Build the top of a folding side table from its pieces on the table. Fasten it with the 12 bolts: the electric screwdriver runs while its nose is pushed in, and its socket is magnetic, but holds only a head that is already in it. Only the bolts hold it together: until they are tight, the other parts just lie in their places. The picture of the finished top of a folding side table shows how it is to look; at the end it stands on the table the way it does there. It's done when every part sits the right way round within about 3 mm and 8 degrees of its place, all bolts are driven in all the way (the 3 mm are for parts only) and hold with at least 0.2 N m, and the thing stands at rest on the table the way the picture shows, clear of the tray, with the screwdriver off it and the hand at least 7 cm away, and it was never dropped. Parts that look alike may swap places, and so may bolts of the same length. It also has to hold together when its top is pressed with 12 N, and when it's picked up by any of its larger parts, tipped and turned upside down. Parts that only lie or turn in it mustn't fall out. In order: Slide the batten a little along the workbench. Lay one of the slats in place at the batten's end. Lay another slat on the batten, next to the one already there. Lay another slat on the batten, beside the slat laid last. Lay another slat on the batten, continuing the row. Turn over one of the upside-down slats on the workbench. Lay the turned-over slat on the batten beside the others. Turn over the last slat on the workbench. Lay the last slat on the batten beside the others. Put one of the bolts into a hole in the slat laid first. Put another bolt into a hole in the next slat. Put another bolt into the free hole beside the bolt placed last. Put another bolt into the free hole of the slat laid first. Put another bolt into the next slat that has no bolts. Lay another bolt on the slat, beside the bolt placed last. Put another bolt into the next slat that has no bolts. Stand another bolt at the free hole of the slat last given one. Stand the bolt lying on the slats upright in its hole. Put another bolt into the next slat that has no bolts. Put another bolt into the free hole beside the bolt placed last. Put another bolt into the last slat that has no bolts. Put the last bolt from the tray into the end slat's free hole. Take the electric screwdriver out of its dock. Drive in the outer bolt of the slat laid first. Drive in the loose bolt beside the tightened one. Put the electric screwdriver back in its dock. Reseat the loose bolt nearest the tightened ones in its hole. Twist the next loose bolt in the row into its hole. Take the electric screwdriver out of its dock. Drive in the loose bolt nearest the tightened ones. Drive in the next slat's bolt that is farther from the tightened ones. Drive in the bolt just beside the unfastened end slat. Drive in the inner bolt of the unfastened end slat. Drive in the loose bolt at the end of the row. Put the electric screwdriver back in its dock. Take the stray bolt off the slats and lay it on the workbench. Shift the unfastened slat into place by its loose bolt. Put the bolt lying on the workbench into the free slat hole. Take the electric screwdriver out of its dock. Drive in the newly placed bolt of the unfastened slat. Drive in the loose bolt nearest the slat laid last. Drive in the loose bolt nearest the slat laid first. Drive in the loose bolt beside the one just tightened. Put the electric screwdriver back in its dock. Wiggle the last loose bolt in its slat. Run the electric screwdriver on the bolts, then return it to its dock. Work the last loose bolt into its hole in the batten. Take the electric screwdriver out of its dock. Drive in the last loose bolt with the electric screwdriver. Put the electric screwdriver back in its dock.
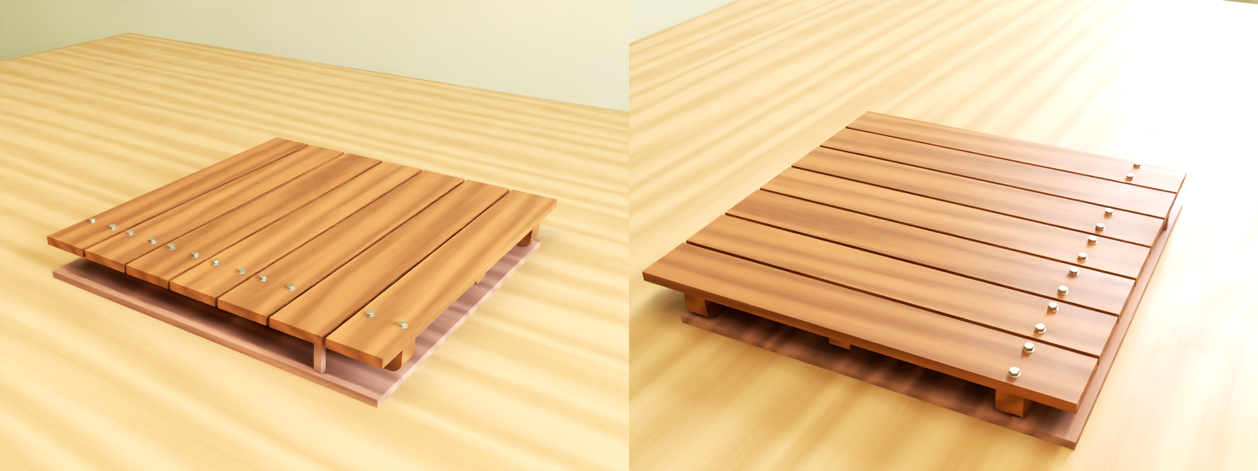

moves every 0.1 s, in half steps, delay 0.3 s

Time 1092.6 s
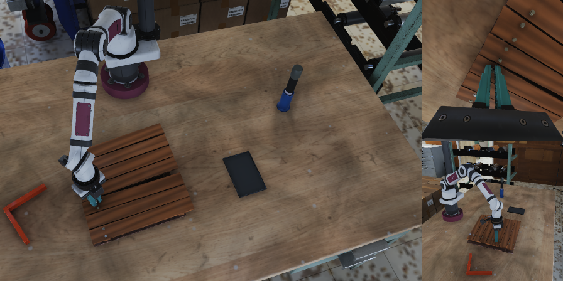C558 R442790371501600502571498571007

R500500500500538500500
R500500500500538500500
R500500500500536500500
R500500500500536500500
R500498500500538498500
